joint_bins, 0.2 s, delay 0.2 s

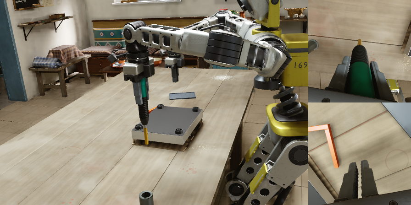R joints 112 65 -122 102 97 -78 -122, 430 -351 152, 0 0 -100, -42 -91 0, 7. L joints 124 56 -113 93 -72 95 16, 453 319 292, -1 0 -100, -31 -95 0, 31. Torso joints 384. Base. Camera 217 1303 647, 19 -92 -34, -98 -17 -7

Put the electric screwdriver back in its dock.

128 128 128 128 128 127 128 20 129 142 127 116 120 134 120 0 127 128 128 128
